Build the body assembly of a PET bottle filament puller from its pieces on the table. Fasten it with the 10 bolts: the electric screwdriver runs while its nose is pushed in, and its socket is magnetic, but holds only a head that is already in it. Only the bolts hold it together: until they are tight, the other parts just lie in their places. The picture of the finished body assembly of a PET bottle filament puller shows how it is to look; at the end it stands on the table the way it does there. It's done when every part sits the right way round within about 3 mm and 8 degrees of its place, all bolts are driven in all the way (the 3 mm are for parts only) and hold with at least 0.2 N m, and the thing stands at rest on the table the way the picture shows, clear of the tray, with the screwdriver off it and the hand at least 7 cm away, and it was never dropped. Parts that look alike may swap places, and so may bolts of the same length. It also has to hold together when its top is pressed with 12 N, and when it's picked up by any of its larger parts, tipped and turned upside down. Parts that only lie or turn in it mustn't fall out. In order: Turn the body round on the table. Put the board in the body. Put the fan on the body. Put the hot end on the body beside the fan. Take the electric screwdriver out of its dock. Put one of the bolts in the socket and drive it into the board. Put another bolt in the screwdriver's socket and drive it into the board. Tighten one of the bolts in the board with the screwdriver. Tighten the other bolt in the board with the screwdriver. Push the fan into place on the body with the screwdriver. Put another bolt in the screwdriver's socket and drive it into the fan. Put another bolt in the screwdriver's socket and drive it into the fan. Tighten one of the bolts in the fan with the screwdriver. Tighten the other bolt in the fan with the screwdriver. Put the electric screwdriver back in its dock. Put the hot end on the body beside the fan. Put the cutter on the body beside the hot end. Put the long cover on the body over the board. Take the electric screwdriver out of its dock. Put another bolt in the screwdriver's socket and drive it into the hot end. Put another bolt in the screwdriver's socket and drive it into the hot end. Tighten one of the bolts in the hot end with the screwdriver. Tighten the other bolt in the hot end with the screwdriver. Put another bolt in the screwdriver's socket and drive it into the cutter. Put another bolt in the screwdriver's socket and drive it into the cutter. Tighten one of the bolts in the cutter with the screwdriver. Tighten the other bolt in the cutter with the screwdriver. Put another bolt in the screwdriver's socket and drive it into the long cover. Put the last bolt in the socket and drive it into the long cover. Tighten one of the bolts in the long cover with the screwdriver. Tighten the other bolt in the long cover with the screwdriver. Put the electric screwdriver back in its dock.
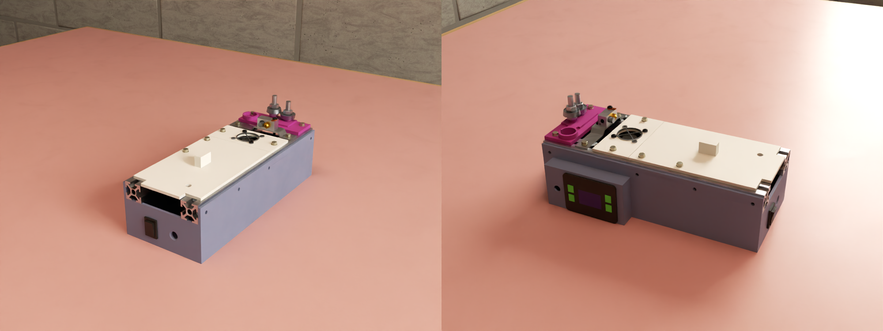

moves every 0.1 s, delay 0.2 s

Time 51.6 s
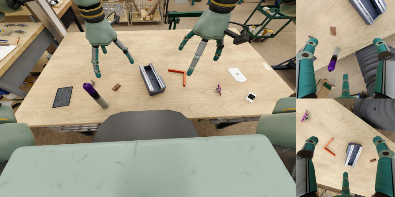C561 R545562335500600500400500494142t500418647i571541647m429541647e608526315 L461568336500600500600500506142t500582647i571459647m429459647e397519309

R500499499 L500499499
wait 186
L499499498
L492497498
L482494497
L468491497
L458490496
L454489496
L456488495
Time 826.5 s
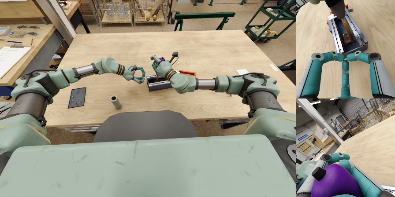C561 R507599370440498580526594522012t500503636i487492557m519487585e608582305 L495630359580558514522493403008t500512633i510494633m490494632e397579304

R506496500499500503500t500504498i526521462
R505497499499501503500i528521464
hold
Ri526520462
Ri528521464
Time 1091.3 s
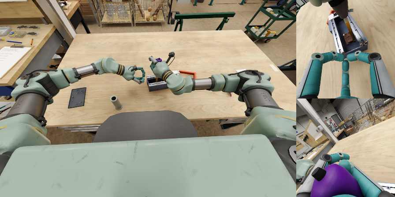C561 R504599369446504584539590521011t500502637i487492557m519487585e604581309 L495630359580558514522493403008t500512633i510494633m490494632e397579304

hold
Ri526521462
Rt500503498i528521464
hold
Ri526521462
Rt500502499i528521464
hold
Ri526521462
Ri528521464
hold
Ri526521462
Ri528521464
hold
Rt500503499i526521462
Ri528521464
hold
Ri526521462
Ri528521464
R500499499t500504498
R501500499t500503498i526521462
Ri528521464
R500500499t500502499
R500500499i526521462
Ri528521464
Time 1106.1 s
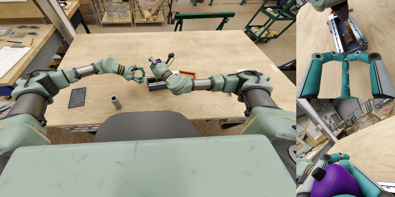C561 R504601370446505584539590520011t500503636i487492557m519487585e604582309 L495630359580558514522493403008t500512633i510494633m490494632e397579304

Ri527521462
Ri528521464
hold
Ri527520462
Ri528521464
hold
Ri527520462
Ri528521464
hold
Ri527520462
Ri528521464
hold
Ri527520462
Ri528521464
hold
Ri527520462
Ri528521464
hold
Ri527520462
Ri528521464
hold
Ri527520462
R500500499i528521464
R500501500
Ri527520462
R499501500i528521464
R500502499
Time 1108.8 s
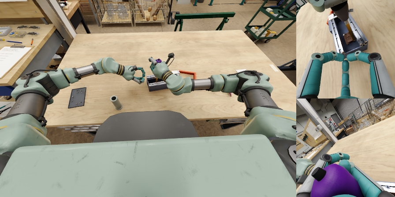C561 R504601370446505584539590520011t500503636i487492557m519487585e604582309 L495630359580558514522493403008t500512633i510494633m490494632e397579304

Ri527520462
Ri528521464
hold
Ri527521462
R500500499i528521464
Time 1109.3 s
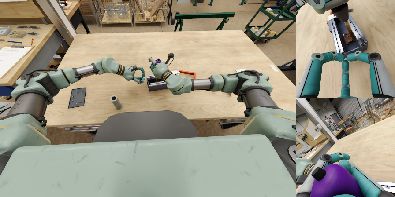C561 R504602370446506584539590519011t500503636i487492557m519487585e604582309 L495630359580558514522493403008t500512633i510494633m490494632e397579304

R500498498
R500497498i527520462
R501497498i528521464
hold
R500498498i527520462
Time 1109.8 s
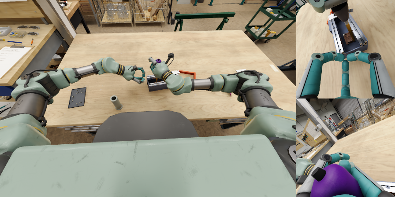C561 R504601370446505584539590520011t500503636i487492557m519487585e604582309 L495630359580558514522493403008t500512633i510494633m490494632e397579304

Ri528521464
hold
Ri527520462
Ri528521464
hold
Ri527520462
Ri528521464
hold
Ri527521462
Ri528521464
hold
Ri527521462
Ri528521464
hold
Ri527521462
Ri528521464
hold
Ri527521462
Ri528521464
hold
Ri527521462
Ri528521464
hold
Ri527521462
Ri528521464
hold
Ri527521462
Ri528521464
hold
Ri527521462
Ri528521464
hold
Ri527521462
Ri528521464
hold
Ri527521462
Ri528521464
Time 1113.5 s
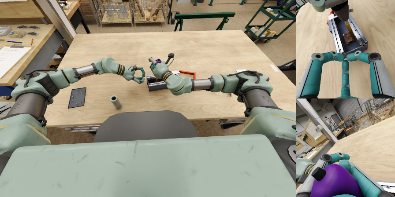C561 R504601369446505584539590520011t500503636i487492557m519487585e604582308 L495630359580558514522493403008t500512633i510494633m490494632e397579304

hold
Ri526521462
Ri528521464
hold
Ri527521462
Ri528521464
hold
Ri527521462
Ri528521464
hold
Ri526521462
Ri528521464
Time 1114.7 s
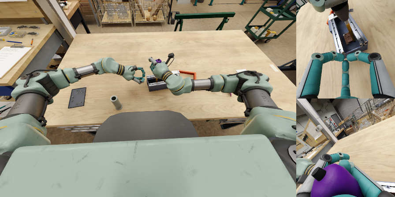C561 R504601369446505584539590520011t500503636i487492557m519487585e604582308 L495630359580558514522493403008t500512633i510494633m490494632e397579304

hold
Ri527521462
Ri528521464
hold
Ri527521462
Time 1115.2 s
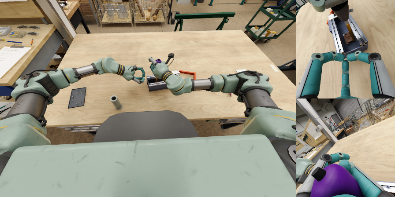C561 R504601369446505584539590520011t500503636i487492557m519487585e604582308 L495630359580558514522493403008t500512633i510494633m490494632e397579304

Ri528521464
hold
Ri527521462
Ri528521464
hold
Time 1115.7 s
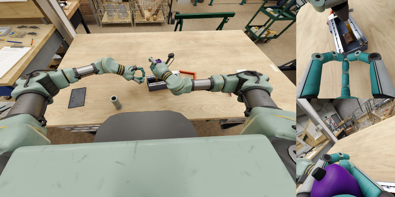C561 R504601369446505584539590520011t500503636i487492557m519487585e604582308 L495630359580558514522493403008t500512633i510494633m490494632e397579304

Ri526521462
Ri528521464
hold
Ri527521462
Ri528521464
R501496499
R501488499i527521462e500491504
R501483500i528521464
R500485500
R500493499i526521462
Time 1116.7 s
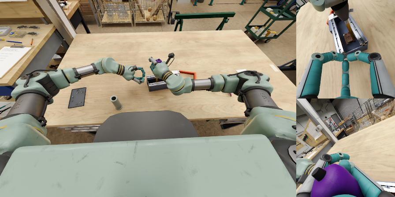C561 R504600369446505584539590520011t500503636i487492557m519487585e604582308 L495630359580558514522493403008t500512633i510494633m490494632e397579304

Ri528521464
hold
Ri527521462
Ri528521464
hold
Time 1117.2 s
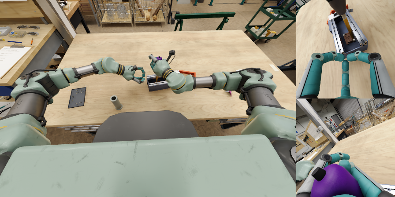C561 R505597370446504584539590521011t500503636i487492557m519487585e604579309 L495629359580558514522493403008t500512633i510494633m490494632e397579304

Ri526521462
Rt500502499i528521464
hold
Ri526521462
Ri528521464
hold
Ri526521462
Ri528521464
hold
Ri527521462
Ri528521464
hold
Ri526521462
Ri528521464
Rt500503499
Ri526521462
Ri528521464
hold
Ri526521462
Ri528521464
Rt500504498
Rt500503498i526521462
Ri528521464
hold
Ri526521462
Ri528521464
hold
Ri526521462
Ri528521464
hold
Ri526521462
Ri528521464
hold
Ri526521462
Ri528521464
hold
Ri526521462
Ri528521464
hold
Ri526521462
Ri528521464
hold
Rt500502499i526521462
Ri528521464
hold
Ri526521462
Ri528521464
hold
Ri527521462
Ri528521464
hold
Ri526521462
Ri528521464
hold
Ri526521462
Ri528521464
Rt500503499
Ri526521462
Ri528521464
hold
Ri526521462
Ri528521464
hold
Rt500504498i526521462
Rt500503498i528521464
hold
Rt500502499i526521462
R500497499i528521464
R503494501
R507490504i526521462
R515490511i528521464
R523494517501500499500
R527499520i526521462 L505495500
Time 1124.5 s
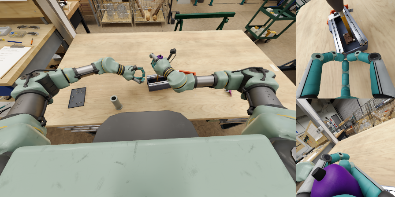C561 R506595371446504584539590521011t500502637i487492557m519487585e605578309 L495630359580558514522493403008t500512633i510494633m490494632e397579304

R525503519501500500500i528521464 L512491501500499500500
R517506513 L519487502
R509509506i526521462 L523485501500498500500
R502507501i528521464 L521486502
R500503499 L516489501
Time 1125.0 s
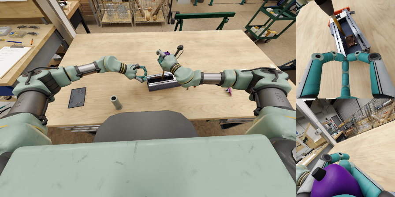C561 R516596379446503584538590522011t500502637i487492557m519487585e611576305 L499627360580558514523493403008t500512633i510494633m490494632e399577306

Ri526521462 L509493500500499500500
Ri528521464
hold
Ri527521462 L500498499
Ri528521464
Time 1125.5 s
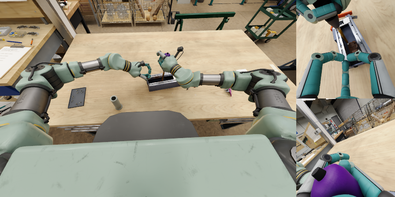C561 R516598379446503584538590522011t500502637i487492557m519487585e611577305 L504624361580559516525493403008t500512633i510494633m490494632e403575309

hold
Ri526521462
Ri528521464
hold
Ri526521462
Ri528521464
hold
Ri526521462
Ri528521464
hold
Ri526521462
Ri528521464
hold
Ri526521462
Ri528521464
hold
Ri526521462
Ri528521464
hold
Ri527521462
Ri528521464
hold
Ri526521462
Ri528521464
hold
Ri526521462
Ri528521464
hold
Ri526521462
Ri528521464
hold
Ri526521462
Ri528521464
hold
Ri526521462
Ri528521464
hold
Ri526521462
R499500499i528521464
R499502499
R499503498i527521462
R499502498i528521464
hold
R499500499i526521462
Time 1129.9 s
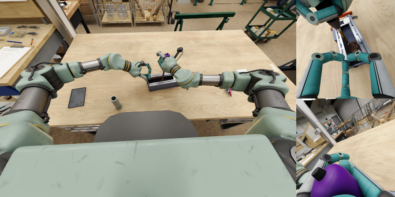C561 R516599379446502584538590522011t500502637i487492557m519487585e611578305 L504623361580559516525493403008t500512633i510494633m490494632e403575309

R499500499i528521464
R499501499
R499500500i526521462
R499500500i528521464
R499500500
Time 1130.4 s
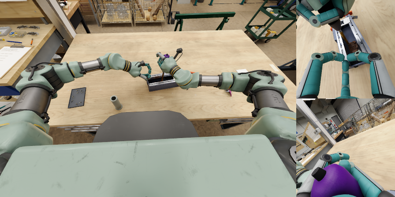C561 R516600379446502584538590522011t500502637i487492557m519487585e610579305 L504623361580559516525493403008t500512633i510494633m490494632e403575309

R499501500i526521462
R499501500i528521464
R499501500
R499502500i526521462
Ri528521464
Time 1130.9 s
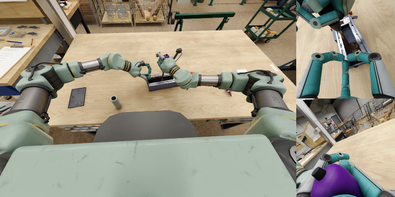C561 R515601379446503584539590522011t500502637i487492557m519487585e610579305 L504623361580559516525493403008t500512633i510494633m490494632e403575309

R499501499501500500500
Ri526521462
Ri528521464
R500501499 L500499499
Ri526521462
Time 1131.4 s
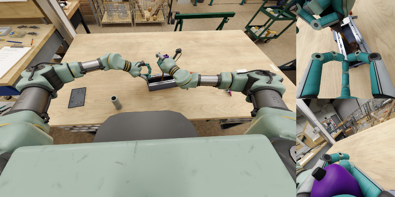C561 R515602380446504584539589521011t500502637i487492557m519487585e610579306 L504623361580558516525493403008t500512633i510494633m490494632e403575309

Ri528521464
hold
Ri527521462
R500501499i528521464
hold
Ri526521462
Ri528521464e497503501
R500502499
Ri527521462
Ri528521464
hold
Ri527521462
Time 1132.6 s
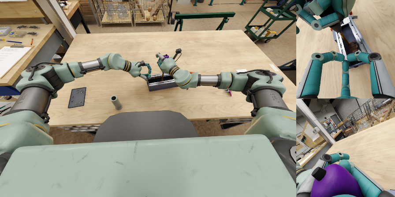C561 R515602380446504584539590521011t500502637i487492557m519487585e610578306 L505623361580558516525493403008t500512633i510494633m490494632e403575309

Ri528521464
hold
Ri527521462
Ri528521464
hold
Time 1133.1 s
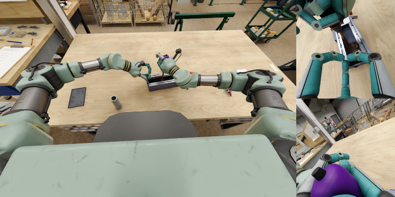C561 R515602380446504584539590521011t500502637i487492557m519487585e610578306 L505623361580558516525493403008t500512633i510494633m490494632e403575309

Ri527521462
Ri528521464
hold
Ri527521462
Ri528521464
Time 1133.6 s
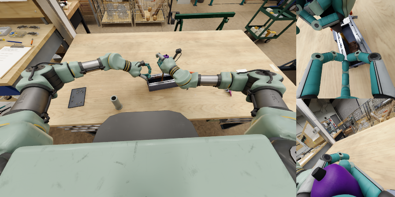C561 R515602380446504584539590521011t500502637i487492557m519487585e610578306 L505623361580558516525493403008t500512633i510494633m490494632e403575309

hold
Ri527521462
Ri528521464
hold
Ri527521462
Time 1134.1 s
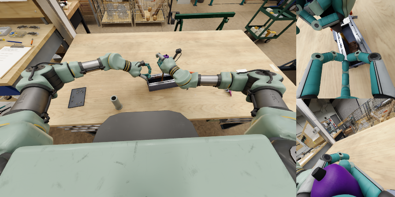C561 R515602380446504584539590521011t500502637i487492557m519487585e610578306 L505623361580558516525493403008t500512633i510494633m490494632e403575309

Ri528521464
hold
Ri527521462
Ri528521464
hold
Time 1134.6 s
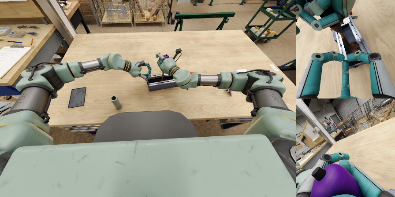C561 R515602380446504584539590521011t500502637i487492557m519487585e610578306 L505623361580558516525493403008t500512633i510494633m490494632e403575309

Rt500503498i527521462
R498500498502498500500i528521464
R498499497502497500500
R498498497501496501500i527521462
R499496497501496501500i528521464
